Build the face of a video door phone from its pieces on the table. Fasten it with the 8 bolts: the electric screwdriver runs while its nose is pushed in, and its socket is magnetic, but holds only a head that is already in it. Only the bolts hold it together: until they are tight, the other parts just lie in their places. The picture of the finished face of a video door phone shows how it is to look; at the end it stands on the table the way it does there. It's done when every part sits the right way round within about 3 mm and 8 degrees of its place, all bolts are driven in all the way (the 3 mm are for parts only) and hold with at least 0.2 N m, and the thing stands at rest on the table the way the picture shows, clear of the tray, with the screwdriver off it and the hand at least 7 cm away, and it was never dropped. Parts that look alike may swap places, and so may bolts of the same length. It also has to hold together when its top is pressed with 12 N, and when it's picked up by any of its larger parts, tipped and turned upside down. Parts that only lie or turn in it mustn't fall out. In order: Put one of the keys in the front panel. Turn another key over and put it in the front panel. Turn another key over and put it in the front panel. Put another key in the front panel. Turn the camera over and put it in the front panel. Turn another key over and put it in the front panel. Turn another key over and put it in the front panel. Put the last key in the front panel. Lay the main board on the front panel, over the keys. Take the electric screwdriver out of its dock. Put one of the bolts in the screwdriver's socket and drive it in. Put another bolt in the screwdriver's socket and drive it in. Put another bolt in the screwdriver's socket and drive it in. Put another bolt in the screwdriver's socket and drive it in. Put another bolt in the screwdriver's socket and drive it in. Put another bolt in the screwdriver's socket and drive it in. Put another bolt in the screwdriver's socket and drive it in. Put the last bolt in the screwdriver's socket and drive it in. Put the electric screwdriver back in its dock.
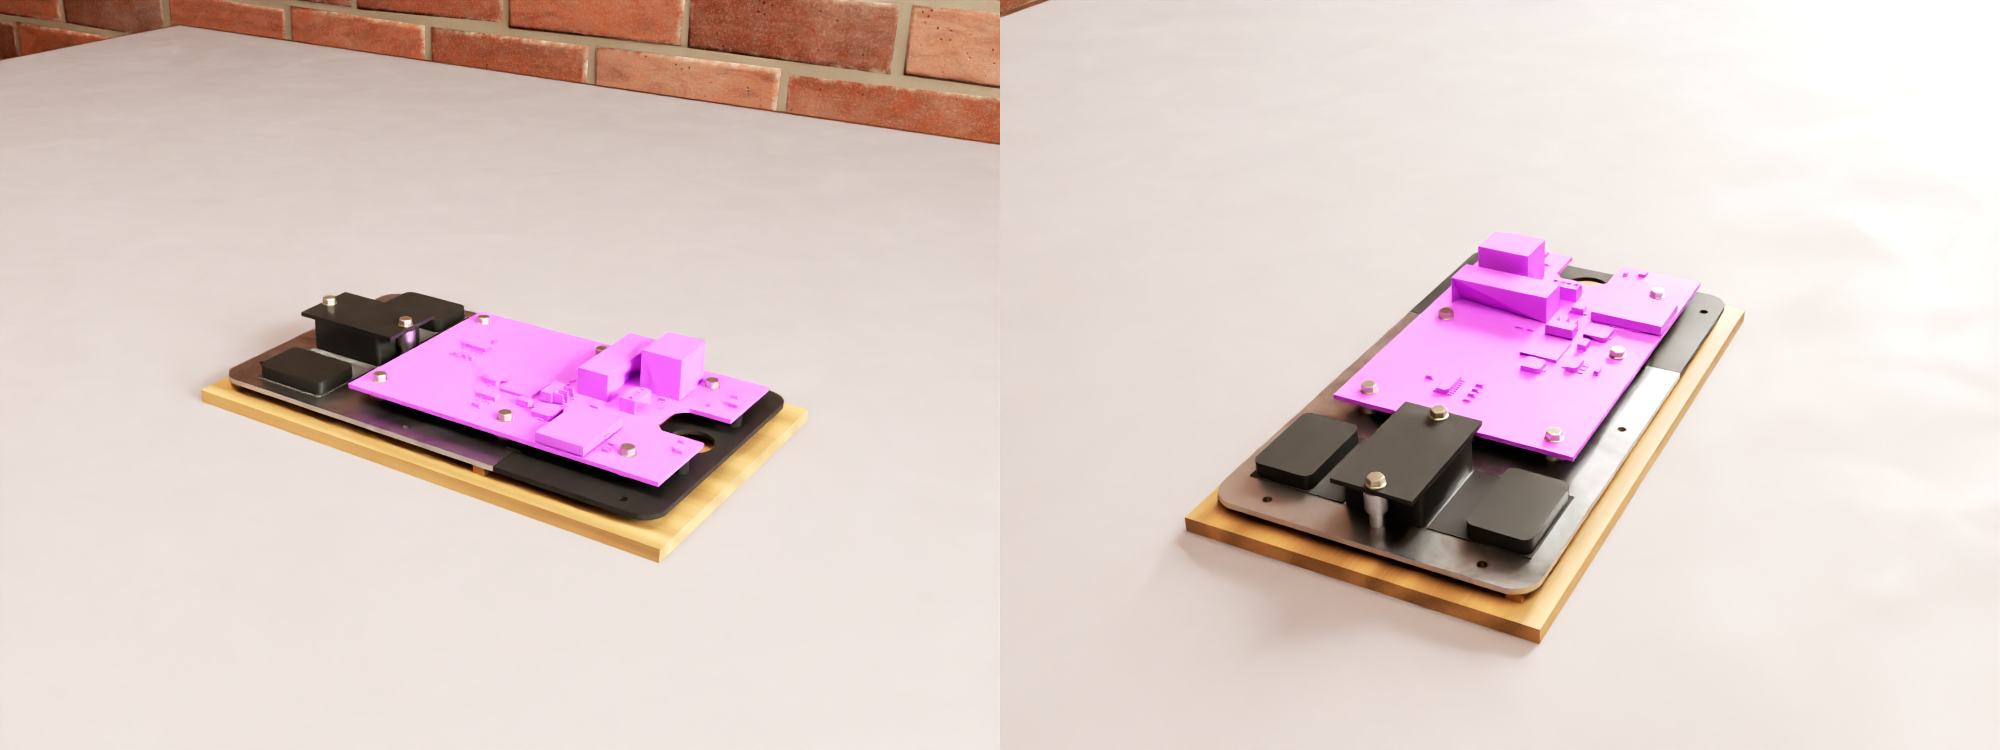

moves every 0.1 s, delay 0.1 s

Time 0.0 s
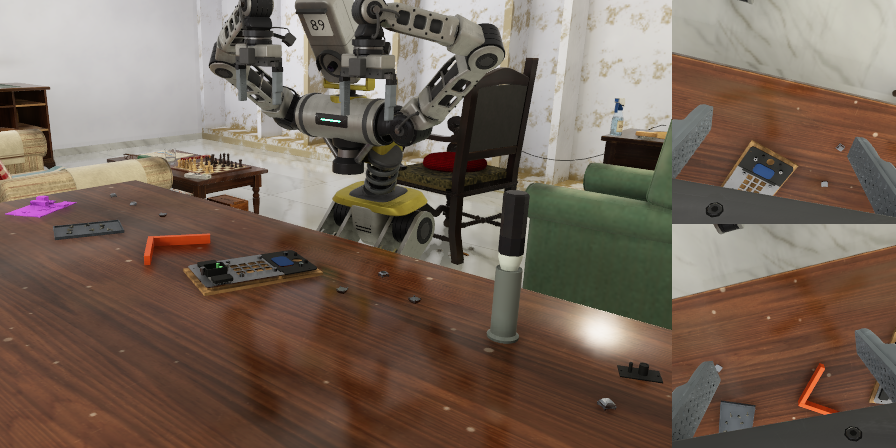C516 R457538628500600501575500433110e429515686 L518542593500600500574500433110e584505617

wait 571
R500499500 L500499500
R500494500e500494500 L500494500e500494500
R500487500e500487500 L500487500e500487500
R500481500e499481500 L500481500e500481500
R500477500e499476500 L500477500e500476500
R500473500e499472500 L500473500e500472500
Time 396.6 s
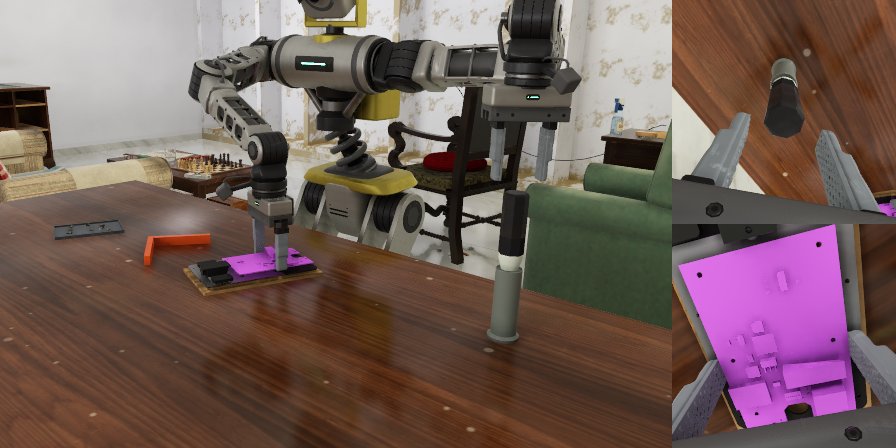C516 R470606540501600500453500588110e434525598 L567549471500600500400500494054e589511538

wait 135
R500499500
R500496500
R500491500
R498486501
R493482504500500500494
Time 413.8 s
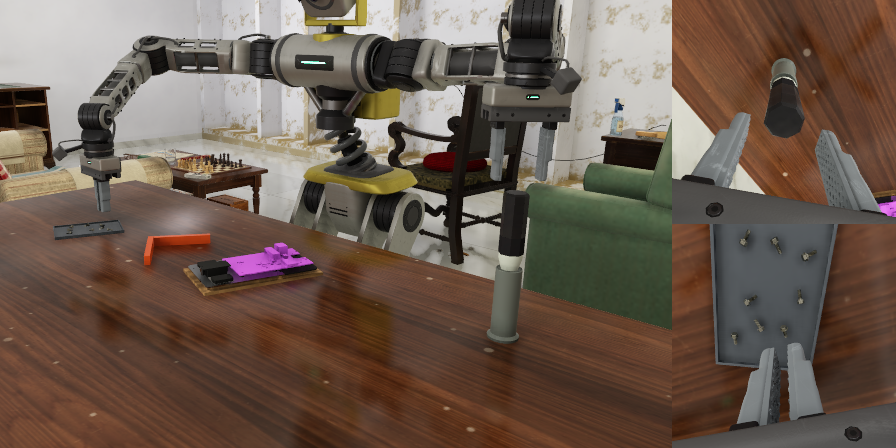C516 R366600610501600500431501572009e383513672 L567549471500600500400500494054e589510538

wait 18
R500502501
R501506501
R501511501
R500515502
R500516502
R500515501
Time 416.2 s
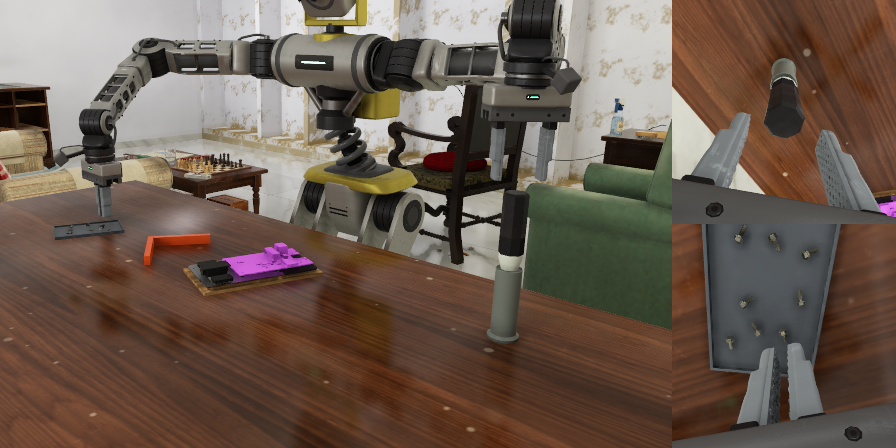C516 R366605611501600500431501572009e383515672 L567549471500600500400500494054e589510538

R500512500
R500508500
R501504501
hold
hold
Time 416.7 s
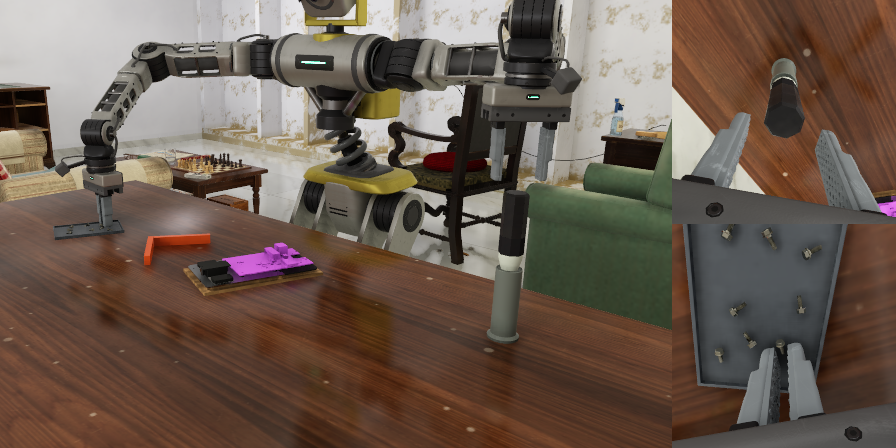C516 R366610611500600500431501572009e383517670 L567549471500600500400500494054e589510538

R501502500500500500491
hold
hold
R501502500
hold
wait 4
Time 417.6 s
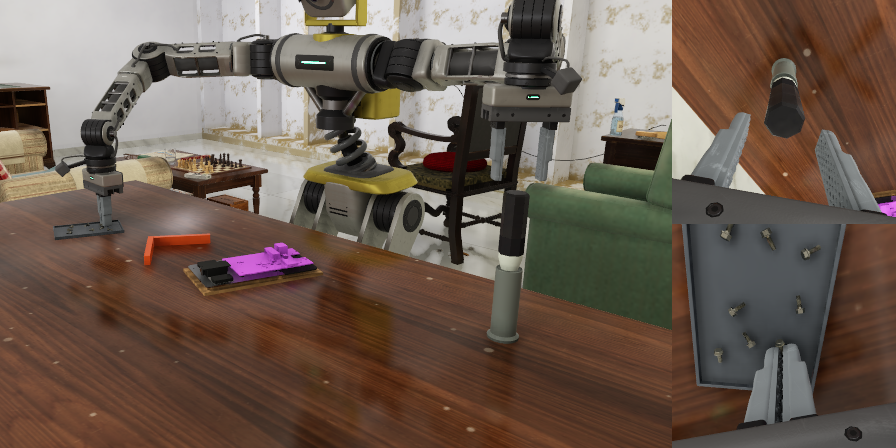C516 R366610611500600500431500572002e383517671 L567549471500600500400500494054e589510538

hold
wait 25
L500501500
L500504500
L500508499500501500500
L499514499500502500500
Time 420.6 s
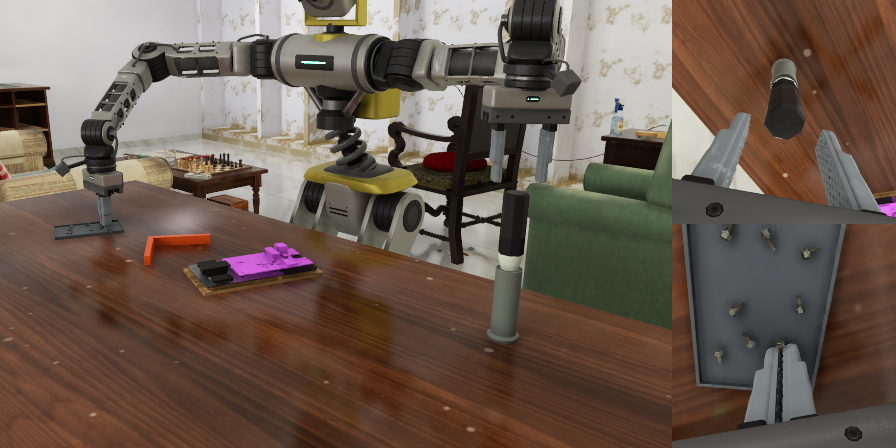C516 R366610611500600500431500572002e383517671 L567550471500600500400500494054e589510538

L500520500500503499500
L500526501
L500529501
L499528500
L499525500
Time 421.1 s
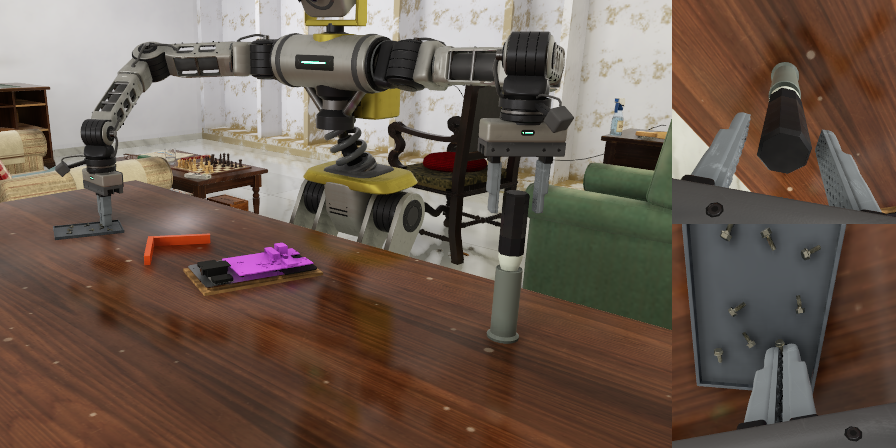C516 R366610611500600500431500572002e383517671 L566564471501600500400501497054e590513539

L500520500
L500514500
L500508499
L500505500
L500502500
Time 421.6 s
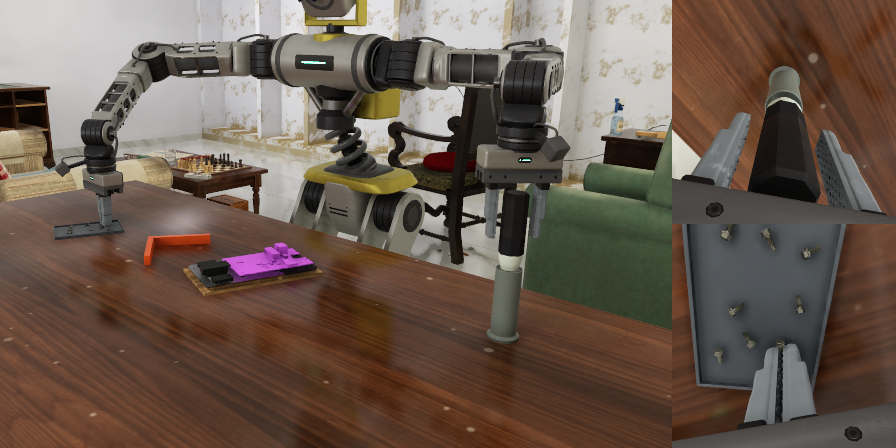C516 R366610611500600500431500572002e383517671 L566570471500600500400500497054e591513539

hold
L500500500500500500460
L500500500500500500460
L500500500500500500460
hold
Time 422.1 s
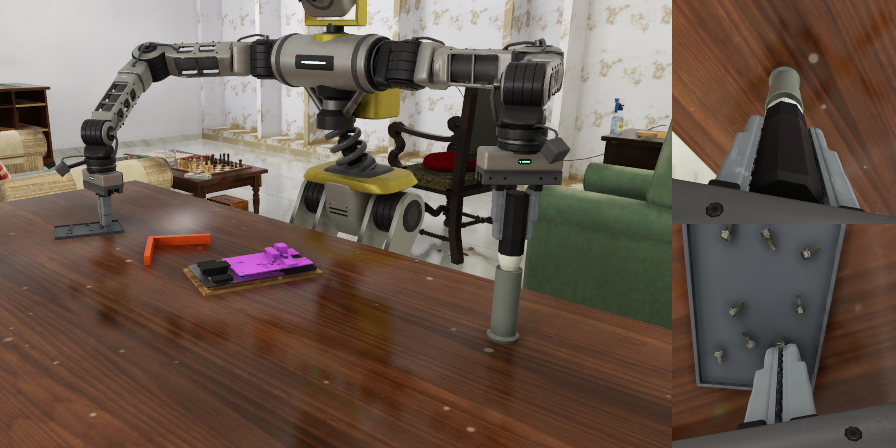C516 R366610611500600500431500572002e383517671 L566571471500600500400500497034e591513539

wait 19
R501500500 L500498500
R501497500 L500494499
R502491499500499499500 L500488500
R505485497499496498500 L500479501
R511482494498492495500 L500471501
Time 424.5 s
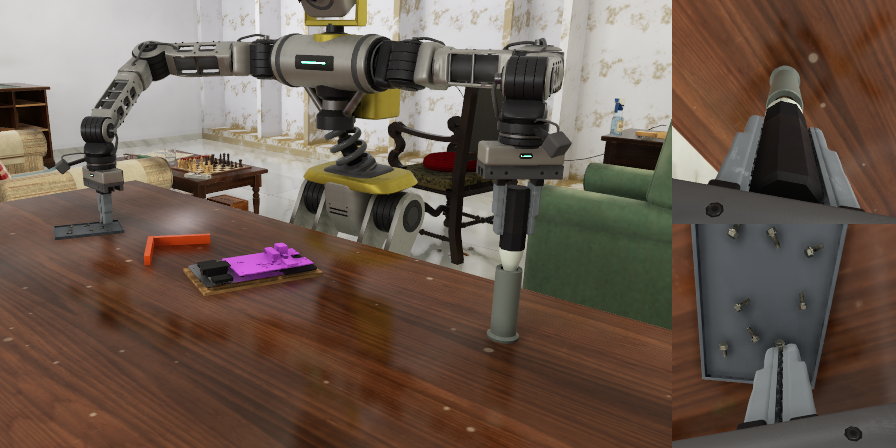C516 R367606611502600499429502570002e383516672 L567566471501600500400501497034e591513539

R519481490496487491500 L499465500
R526482485494481488500 L499462499
R533485481491476485500 L499460500
R539487478488472483500e500503495 L497461502500501500500
R543487477485471483500 L492467507500503500500
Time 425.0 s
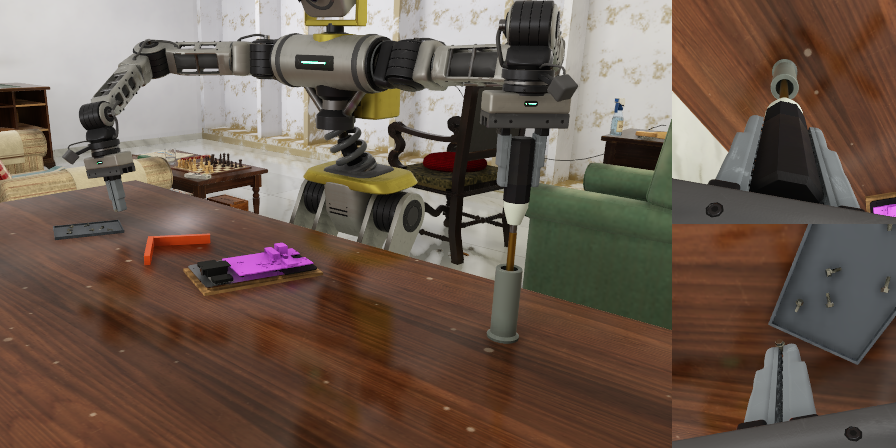C516 R382597602526596491412527538002e383516672 L566547472500600500400500497034e589510538

R544489476483471483500 L484475513500505500500
R545492476480472484500 L476483520500507500500
R545492475477474485500 L467488526501509500500
R544492476475475486500 L461493530501511500500
R542493477473477487500 L457497532500513500500
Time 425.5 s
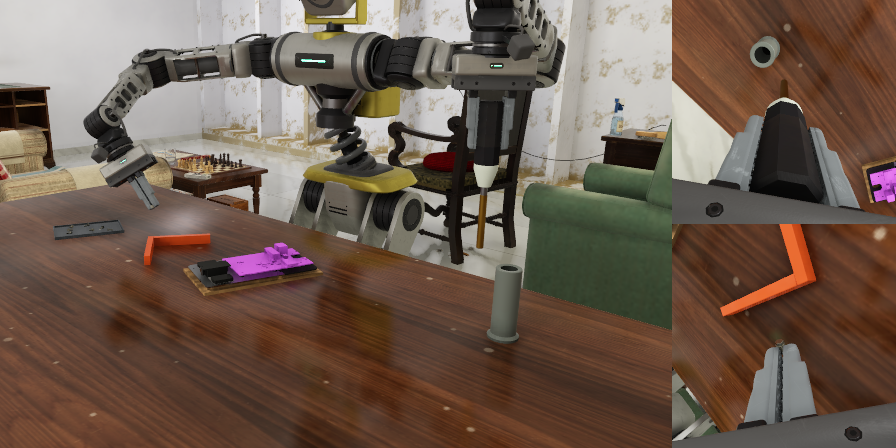C516 R403592590555581480417553484002e383521668 L554539481501600500400501509034e590509538

R542495477470479488500 L456500534500513501500
R542495477468481489500e504525493 L456500535501513501500
R541495476467484490500 L456499534501513500500
R540495475466486491500 L456499533501513500500e489494492
R540497476465489493500 L457498534501513501500
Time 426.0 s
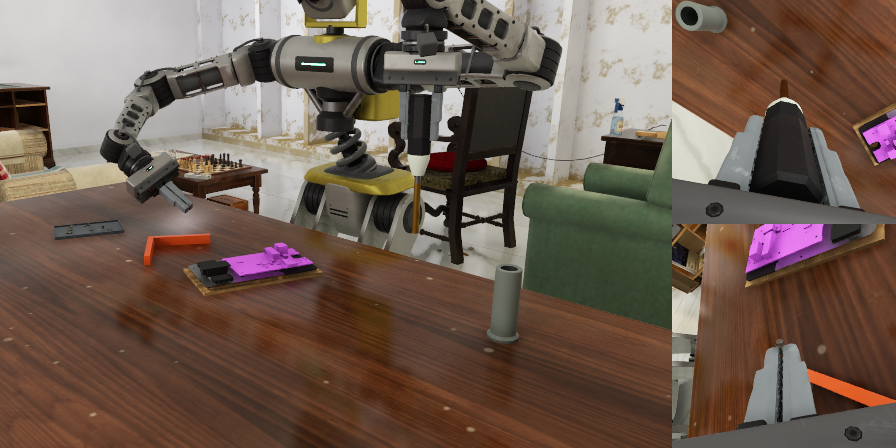C516 R428589576580548464445538426002e386538663 L529539500501600500406501535034e586509536

R537499479467491494500 L457499534500513501500
R530499483472494495500 L456500534500513500500
R522498487478496496500 L455500533500513500500e476486487
R515499492485498498500 L456499533501513500500
R510499495491499499500 L457497533501513501500
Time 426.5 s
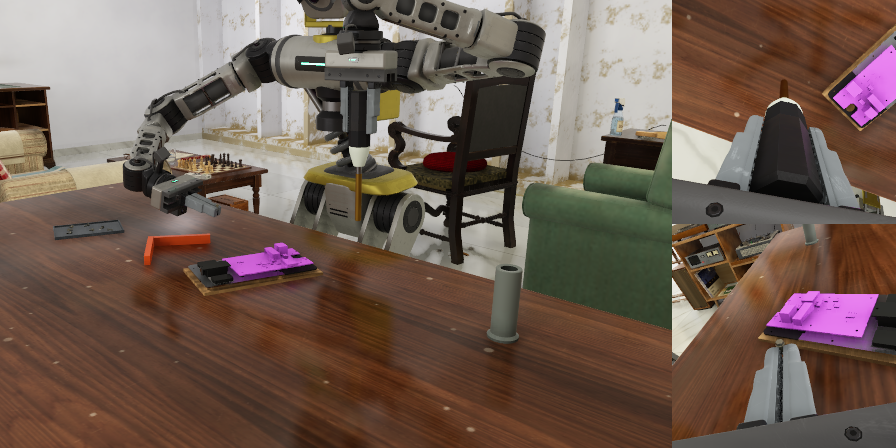C516 R441589568587524457455505411002e392551660 L509539516501600500416501554034e578504531

L456497533500513501500
R501501500 L456498533500512501500
L455499534500512500500
L455499535501513500500e454484492
L456498534501513500500
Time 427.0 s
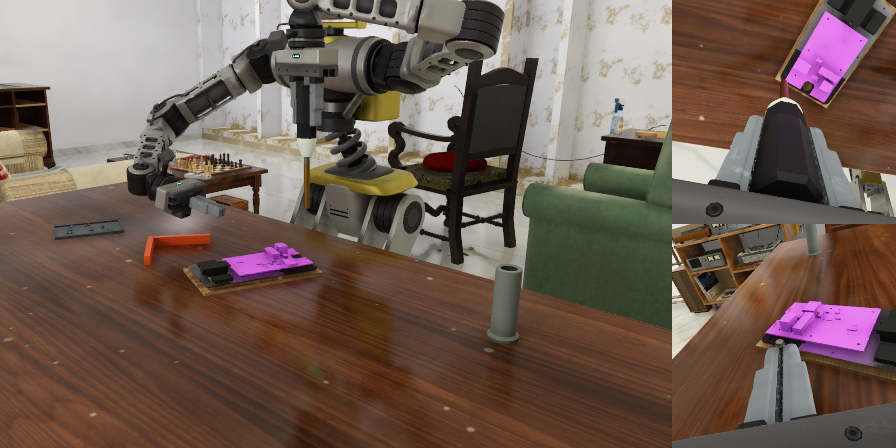C516 R443589567587521456455500411002e394553659 L484538536501600500433501574034e553495524

L457498534500513501500
R500500500 L456500534500513501500
L456500533500513501500
L456500533500513500500e450491510
L459500532500512500500
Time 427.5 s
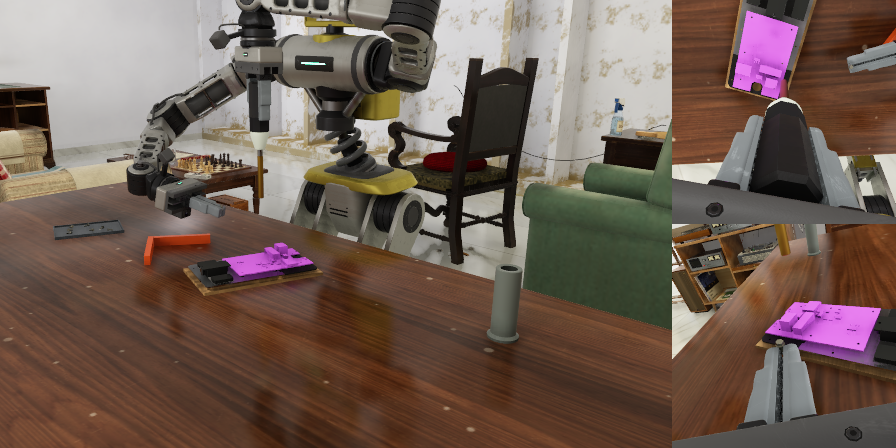C516 R443589567587521456455500411002e394553659 L461538554501600500452500588034e526490526

L462501530500511501500
L468503526500510501500
L475503521500508500500
L483503514500505500500
L491503507
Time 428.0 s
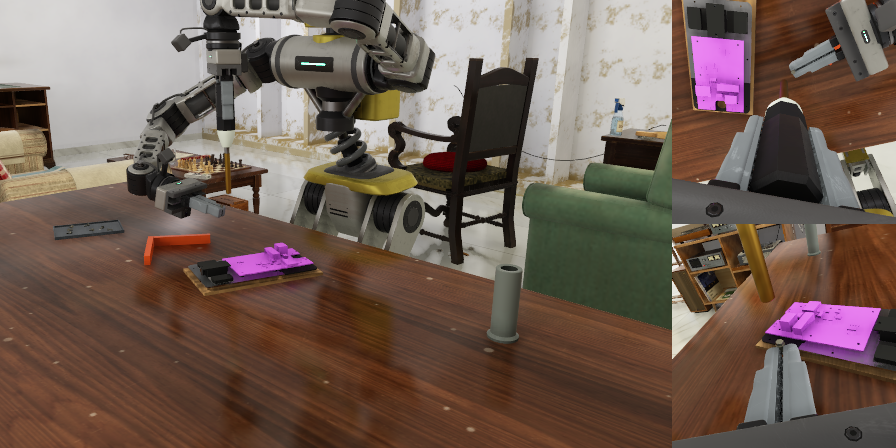C516 R443589567587521456455500411002e394553659 L445540567501600500467501594034e508489532

L497503502500501501500
L499501501
hold
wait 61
L500500500
L499502500
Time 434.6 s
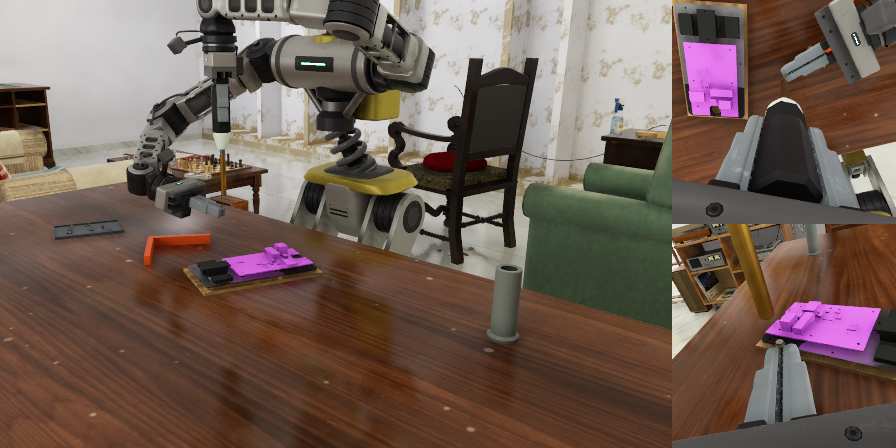C516 R443589567587521456455500411002e394553659 L444541568500600500468500595034e507490533

L498504500
L498507500
L498508499
L498508499
L498506500
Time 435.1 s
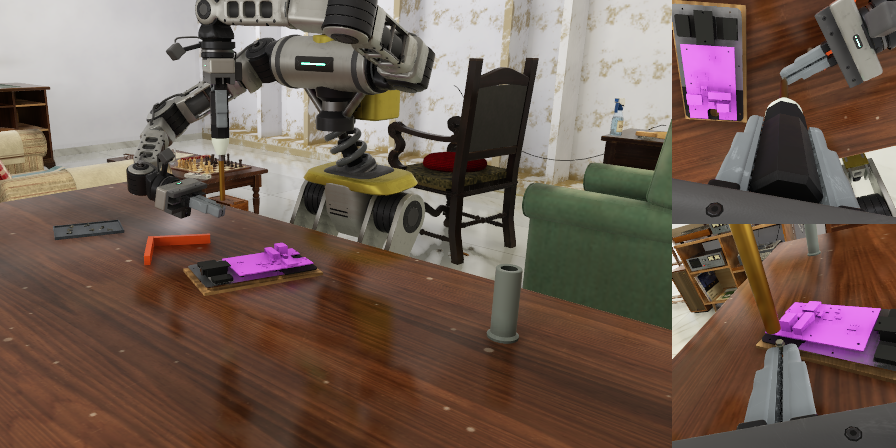C516 R443589567587521456455500411002e394553659 L443544567500600500468500595034e506491533

L499503500
L500501500500502500500
R500499500 L500500500500510500500
L501500500500518500500
L501500499500522500500
